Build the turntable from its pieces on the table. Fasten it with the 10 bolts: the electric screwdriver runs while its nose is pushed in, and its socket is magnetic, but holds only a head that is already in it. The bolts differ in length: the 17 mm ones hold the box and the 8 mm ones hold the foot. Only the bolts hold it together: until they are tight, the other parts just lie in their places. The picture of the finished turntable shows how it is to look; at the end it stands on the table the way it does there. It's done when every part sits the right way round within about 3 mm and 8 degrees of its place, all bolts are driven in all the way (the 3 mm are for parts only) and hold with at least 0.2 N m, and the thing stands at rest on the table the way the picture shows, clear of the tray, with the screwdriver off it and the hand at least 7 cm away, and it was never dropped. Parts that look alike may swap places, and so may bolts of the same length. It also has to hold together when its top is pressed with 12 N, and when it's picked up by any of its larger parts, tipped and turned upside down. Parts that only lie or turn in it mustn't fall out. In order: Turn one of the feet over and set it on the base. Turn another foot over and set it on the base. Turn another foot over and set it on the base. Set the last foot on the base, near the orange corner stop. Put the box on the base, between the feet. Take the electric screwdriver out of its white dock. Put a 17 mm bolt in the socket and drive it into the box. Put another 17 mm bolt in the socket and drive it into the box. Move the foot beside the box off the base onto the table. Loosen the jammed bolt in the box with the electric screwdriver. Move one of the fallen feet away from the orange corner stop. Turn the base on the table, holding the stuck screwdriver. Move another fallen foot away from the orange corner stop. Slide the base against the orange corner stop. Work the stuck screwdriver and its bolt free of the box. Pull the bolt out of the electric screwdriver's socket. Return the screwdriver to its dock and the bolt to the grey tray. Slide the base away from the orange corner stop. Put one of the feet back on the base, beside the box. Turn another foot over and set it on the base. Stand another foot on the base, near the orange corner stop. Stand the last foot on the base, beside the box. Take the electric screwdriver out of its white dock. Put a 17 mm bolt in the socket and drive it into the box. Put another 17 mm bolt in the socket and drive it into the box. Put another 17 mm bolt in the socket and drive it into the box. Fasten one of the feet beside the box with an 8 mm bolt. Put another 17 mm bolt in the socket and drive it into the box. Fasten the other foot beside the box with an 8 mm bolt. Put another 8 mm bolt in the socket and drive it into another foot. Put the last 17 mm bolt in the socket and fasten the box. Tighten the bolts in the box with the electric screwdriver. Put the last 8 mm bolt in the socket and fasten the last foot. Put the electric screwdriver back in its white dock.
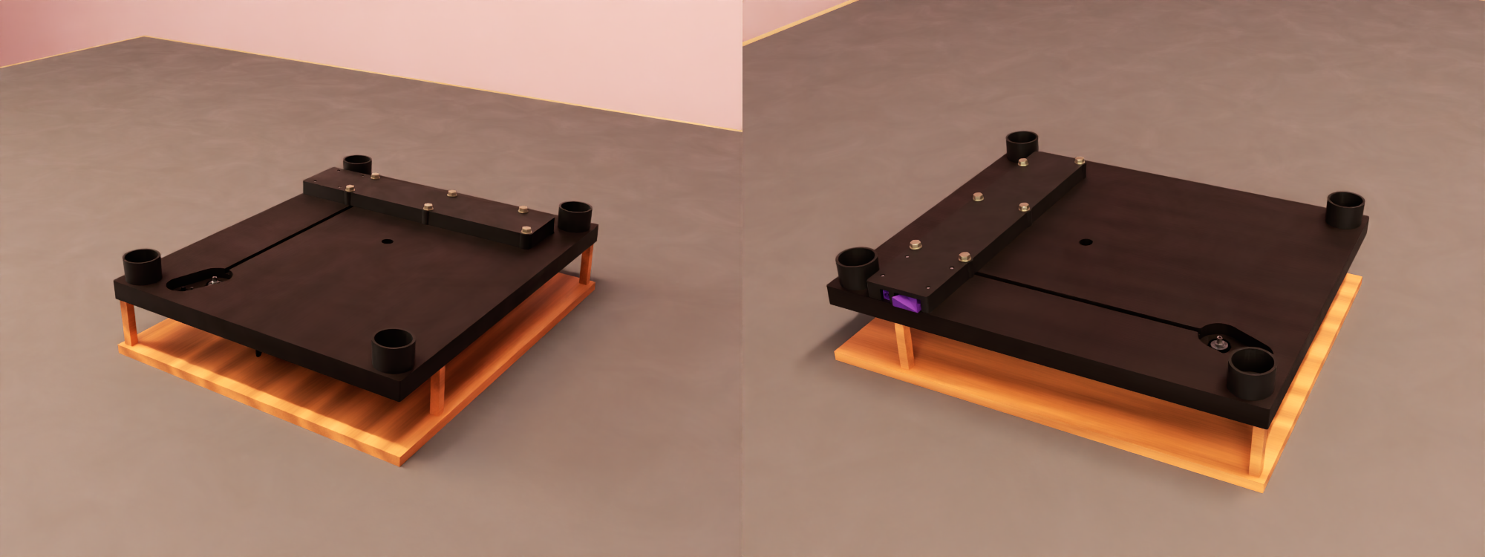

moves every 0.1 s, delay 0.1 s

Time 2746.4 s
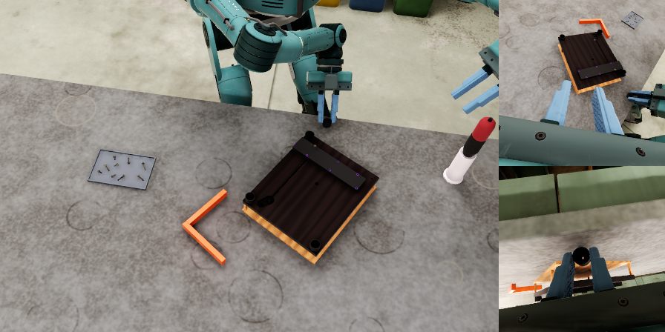C557 R551760453501571429600499501021e505688445 L604694410426561473466500594030e628686496

R505476487511508492500
R507482480516512488500
R510490475520514486500
R511495473522515485500
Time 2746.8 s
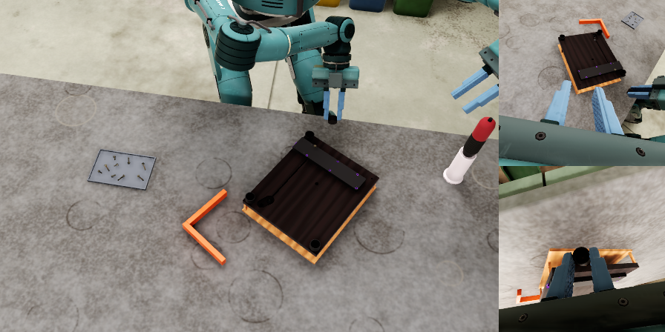C557 R554752445503585447597485482021e491686440 L604694410426561473466500594030e628686496

R510496474522515484500
R512495474522515484500
R513494473522515484500
R514494473522515484500
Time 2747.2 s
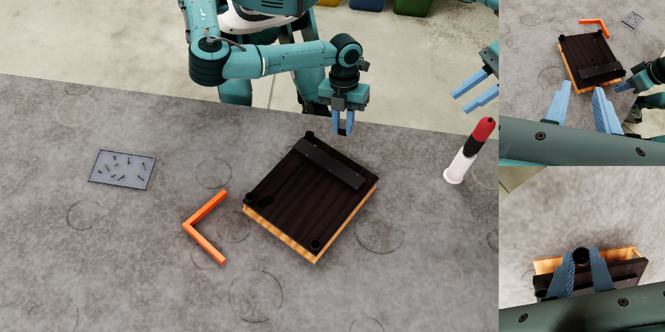C557 R560750434516596476585474453021e479693436 L604694410426561473466500594030e628686496

R513493474522515484500
R513492473522515484500
R513492473522515485500
R513491473522515485500
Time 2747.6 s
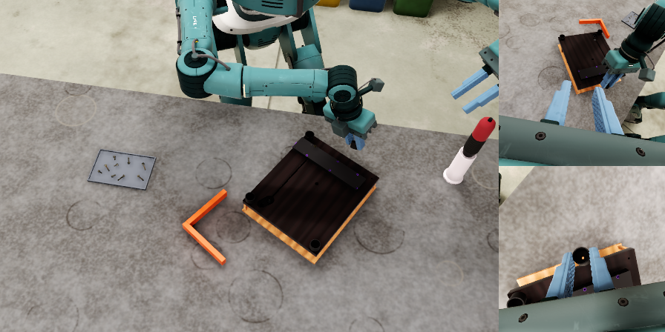C557 R565747424534594500567476430021e475699436 L604694410426561473466500594030e628686496

R514491473521515484500
R513492473521515485500
R512493473521514485500
R510501478516511488500
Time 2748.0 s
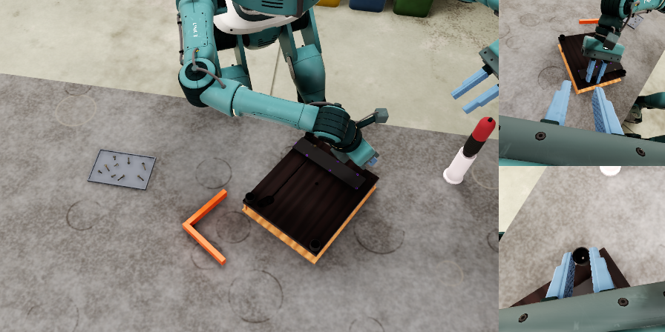C557 R571743410560577521542492410021e477709436 L604694410426561473466500594030e628686496

R506511486510508492500
R503517493505504496500
R501518497
R501513500
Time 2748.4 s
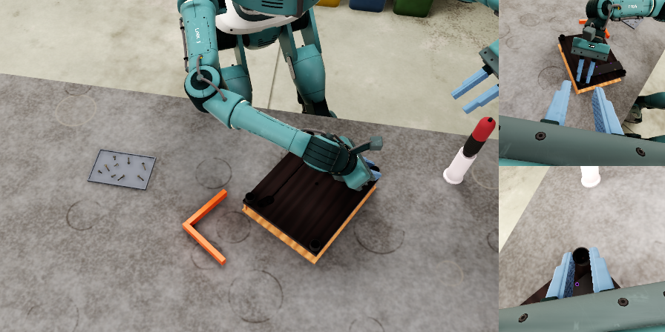C557 R573748406567570524535498406021e478713437 L604694410426561473466500594030e628686496

hold
hold
hold
hold
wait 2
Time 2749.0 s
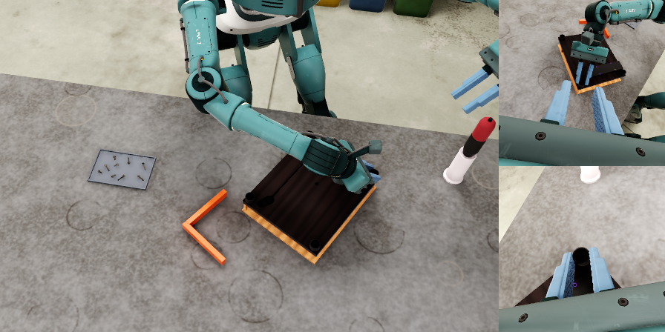C557 R573750406567570523535498406021e479715438 L604694410426561473466500594030e628686496

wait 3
R500502499
R499504498
R499505498
R499504499
R499503500
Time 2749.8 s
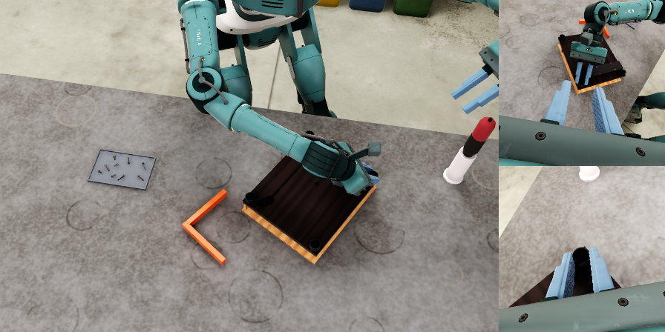C557 R572752405567570524535498406021e479716438 L604694410426561473466500594030e628686496

hold
hold
hold
hold
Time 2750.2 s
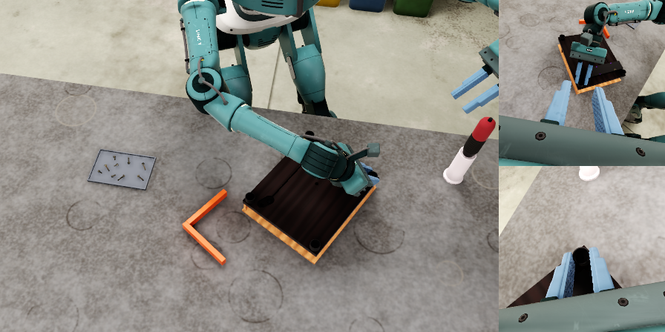C557 R572752406567570523535498406021e479716438 L604694410426561473466500594030e628686496

hold
hold
hold
hold
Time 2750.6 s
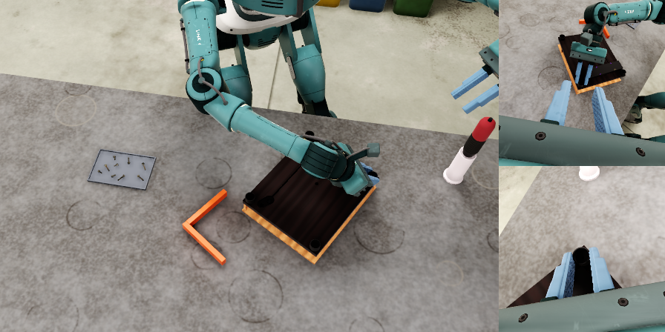C557 R572752406567570523535498406021e479716438 L604694410426561473466500594030e628686496

R500502500500500501514
R500502500500500501508
hold
hold
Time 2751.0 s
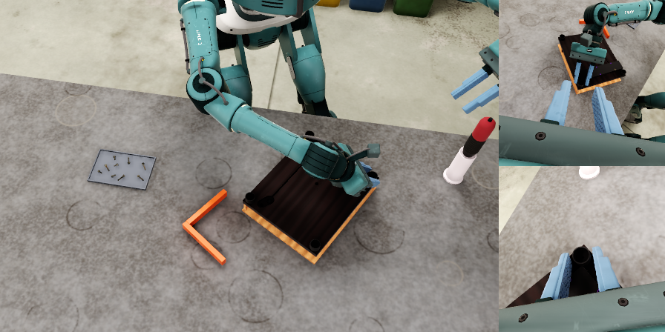C557 R572753406567571524535498406029e479716438 L604694410426561473466500594030e628686496

hold
hold
hold
hold
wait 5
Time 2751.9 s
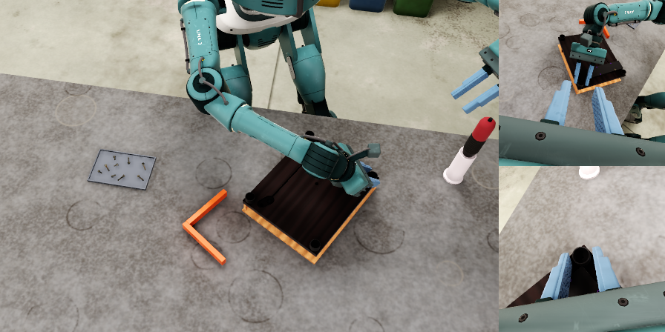C557 R572753406567571523535498406029e479716438 L604694410426561473466500594030e628686496

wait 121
R500499500
R500491500
R499480501
R499475501
R500477500
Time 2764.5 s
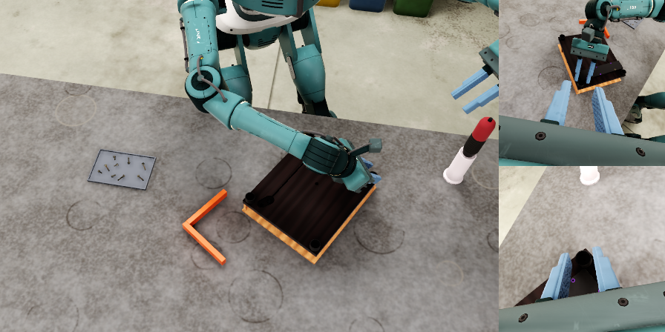C557 R572746406567571523535498406029e478713437 L604694410426561473466500594030e628686496

R500485499
hold
hold
hold
hold
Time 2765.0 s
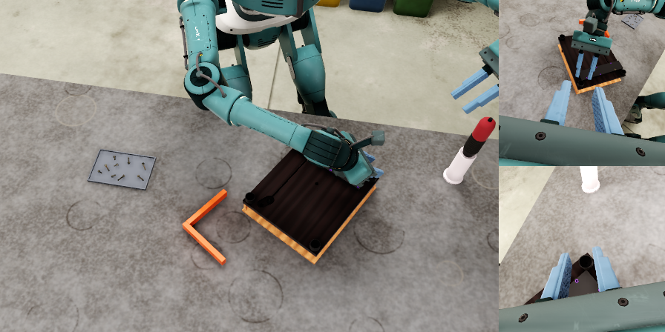C557 R572742405567571523535498406029e478711437 L604694410426561473466500594030e628686496

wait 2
B499498495
B498494482
B495489464
B493484449
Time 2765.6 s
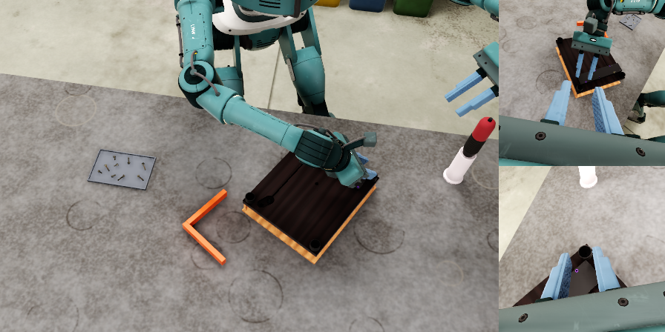C557 R562742403568571520530498405029e470711439 L594694406424561477471500596030e622686490

B491482442
B492482443
B493484449
B495489463
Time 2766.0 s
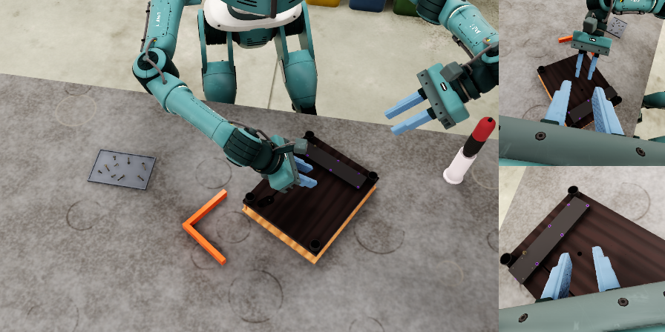C557 R528742399570571508513498401029e444711450 L560694396422561490488500599030e603686474

B497495481
R502500501500500500500
hold
hold
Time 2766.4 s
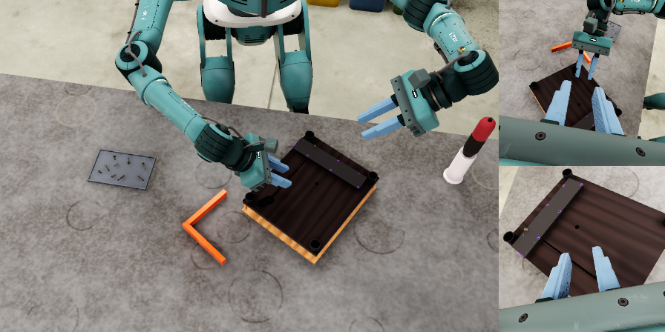C557 R522742399571570506510498400029e439711453 L555694395421561493491500600030e599686472

hold
hold
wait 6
L500500500500500500533
L507502502500495500500
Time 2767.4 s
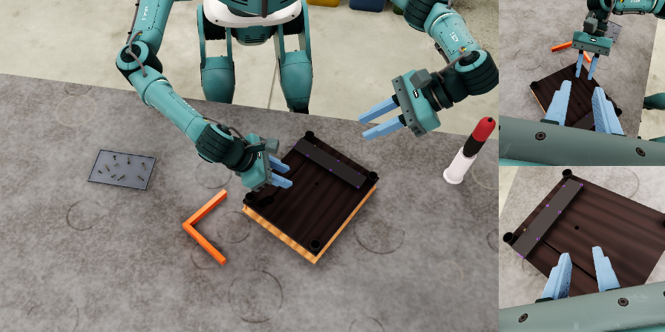C557 R522742399571570505510498400029e439711453 L554694395421561493491500600033e599686472

L516506506499488501500
L526509512498482501500
L531511516498478501500
L535513518499474502500
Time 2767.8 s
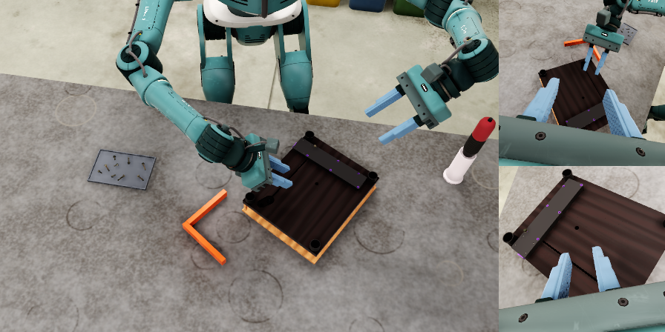C557 R522742399571570506510498400029e439711453 L565698399426561472466502594063e619693485

L539516520498472502500
L541517522498470502500
L542517522498470502500
L543517522498470502500
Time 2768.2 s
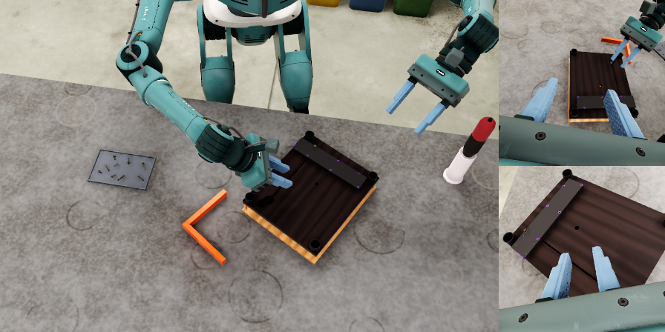C557 R522742399571570506510498400029e439711453 L583705408444558440428503570063e637698510

L544517523498469502500
L545516525498469502500
L545516525499470502500
L545517525499470502500
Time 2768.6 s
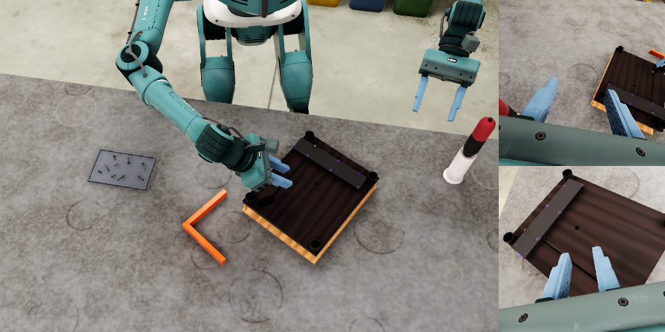C557 R522742399571570506510498400029e439711453 L604713418477555419404502529063e643699533

L545517525498469502500
L542517519498471501500
L538519507498476501500
L529519494499484501500
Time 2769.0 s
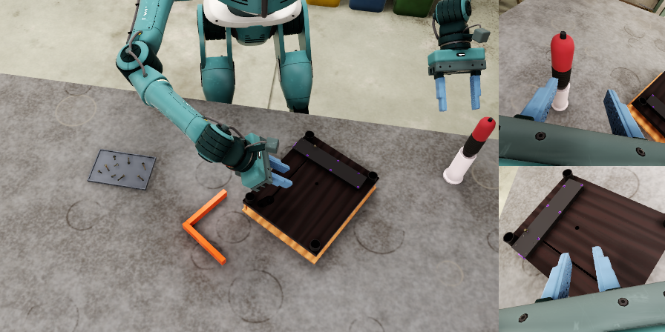C557 R522742399571570505510498400029e439711453 L621720427508552415400501491063e643699543

L517515486500492501500
L507510486500497500500
L502505493
hold
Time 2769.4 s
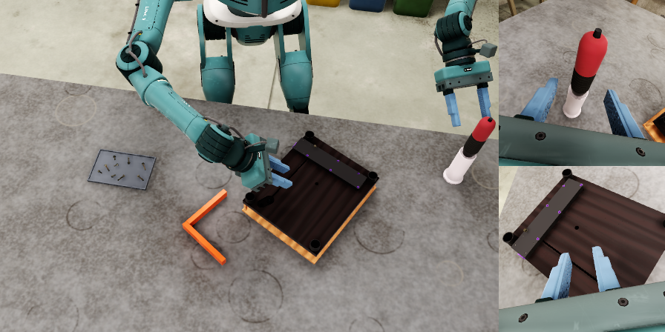C557 R522742399571571505510498400029e439711453 L628725422517552416402500480063e643700539

hold
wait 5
L500501498
L501504491
L502508484500501500500
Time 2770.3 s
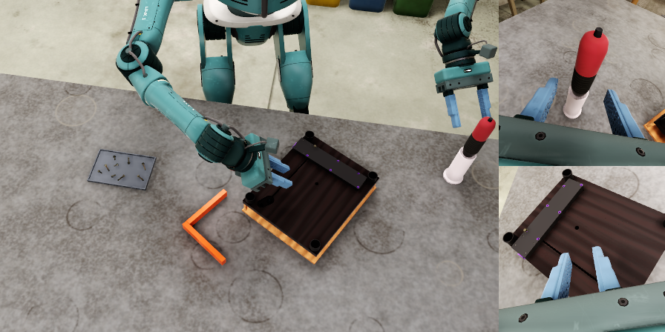C557 R522742399571570505510498400029e439711453 L628726422518551416402500480063e643700539

L504511479499501500500
L505512477499501500500
L504511479e498501483
L503508484
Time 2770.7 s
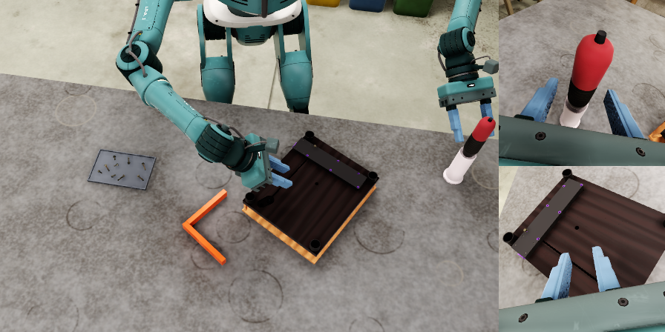C557 R522742399571571505510498400029e439710453 L630731412516551416402500481063e642702529

L502506488499500500500
L502506491
hold
L500500499
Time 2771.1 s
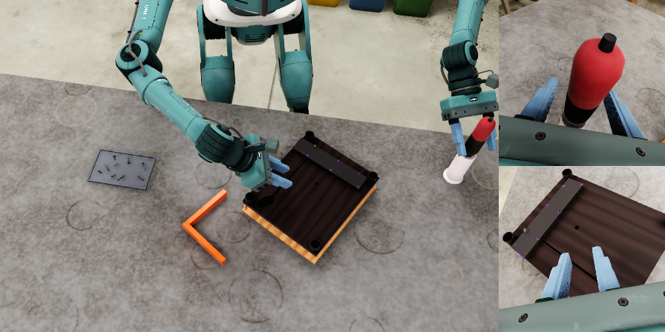C557 R522742399571571505510498400029e439710453 L631733407516550415402500481063e641703526

L500499500500500500460
L500500500500500500460
L500500500500500500460
L500500500500500500460
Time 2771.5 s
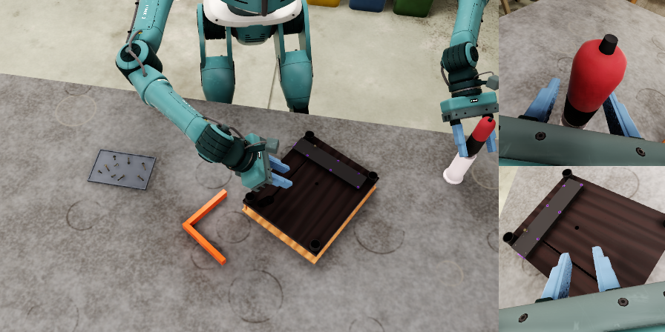C557 R522742399571570505510498400029e439710453 L631733407516550415402500481053e641703526

L500500500500500500466
hold
hold
L500500500
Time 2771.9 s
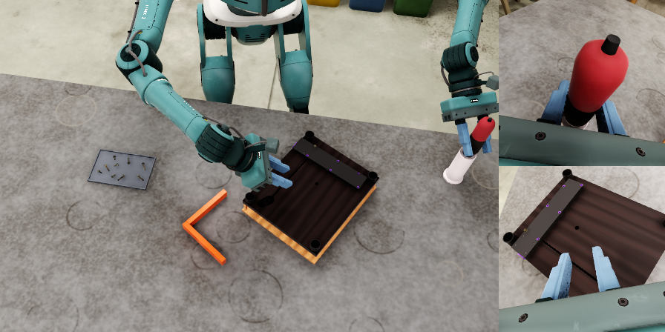C557 R522742399571570505510498400029e439710453 L631733407516550415402500481034e641703526

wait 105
R500500500500500500484
R493501502501504501500 L500493500
R482503504504510504500 L501483500
R469504508506516506500 L500470500
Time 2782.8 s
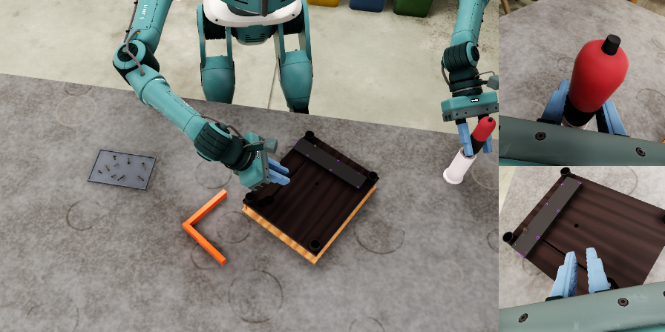C557 R519743400569572503503501400013e435710454 L631730407516551415402500481034e641702526

R459505511508521508500 L500464500
R454506512509524509500 L500462500
R452506512510525509500 L501462499
R450507512510526509500 L501462500
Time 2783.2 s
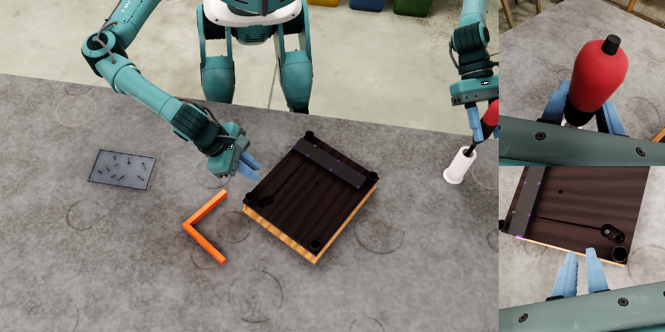C557 R500745405558581490467512406013e415707461 L631715406516551415402500482034e641700525

R449507512510526509500 L500463500
R448507513510526509500 L500467500
R449507513510525509500 L500474501
R450506514510525510500 L500484501
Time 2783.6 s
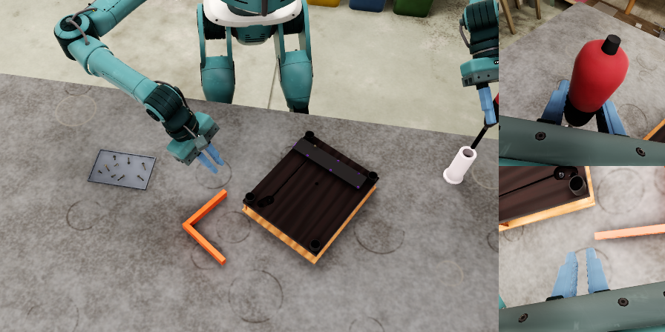C557 R478748411540590483432517429013e401703470 L631701407516551415402500482034e641697522

R449505516510525510500
R449506516510525509500
R449506515510526509500e483492518
R449506515510526510500
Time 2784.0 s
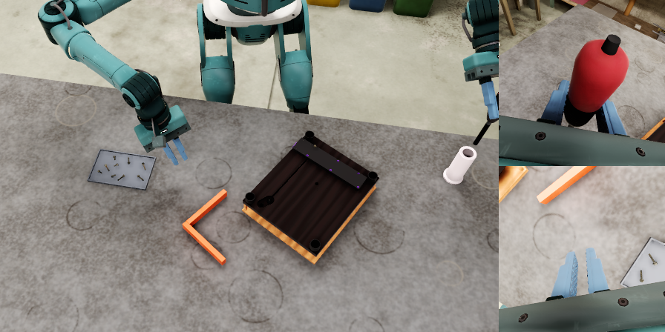C557 R456750417521597485408514463013e392700479 L631699407516550415402500482034e641697522

R449506515510525510500
R451507515510524509500
R452507515510524509500
R461510513508520508500
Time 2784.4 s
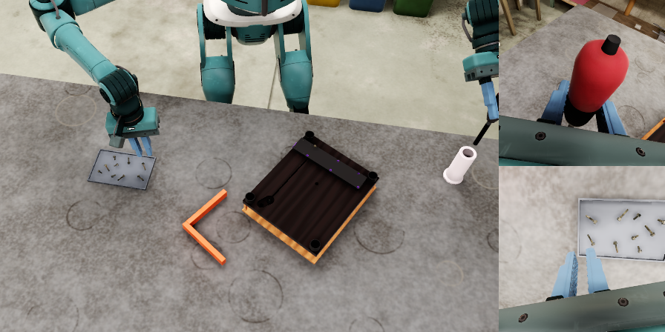C557 R434753424503600496400503502013e386699486 L631700407516550415402500482034e641697522

R474514509505514505500
R486518505503508503500
R495519502
R500514500
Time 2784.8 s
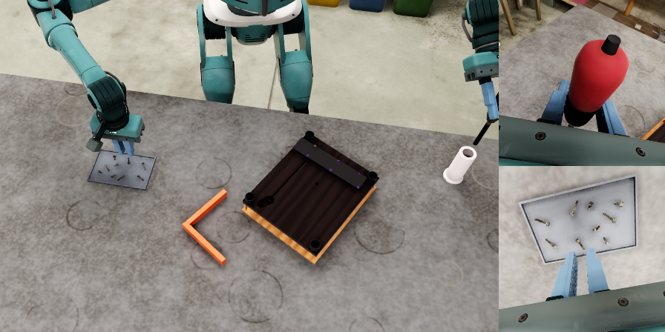C557 R427760426497600501401497515013e385701488 L631700407516550415402500482034e641697522

hold
R500500500
hold
hold
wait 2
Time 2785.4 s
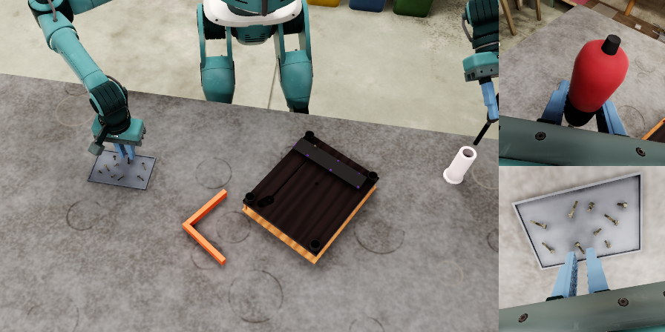C557 R427762426497600501401497515013e385701488 L631700407516550415402500482034e641697522

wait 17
R500502501
R499505501
R499506501
R499507501
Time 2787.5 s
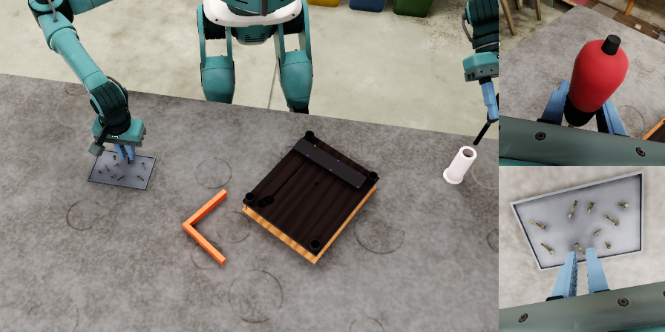C557 R427763426497600501401497515013e385702488 L631700407516550415402500482034e641697522

R499506501
R499505500
R500503500
R500502500
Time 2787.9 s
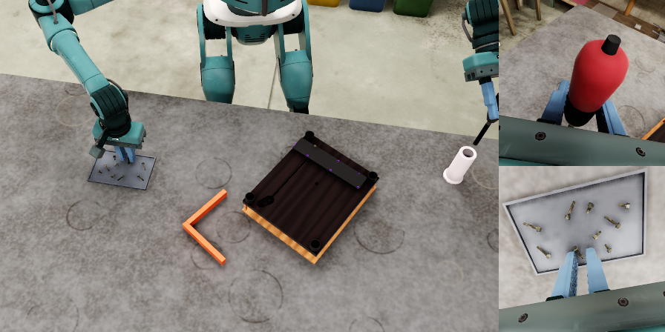C557 R427766426497600501401497515013e385702489 L631700407516550415402500482034e641697522

R500501500
hold
R500501500500500500487
hold
hold
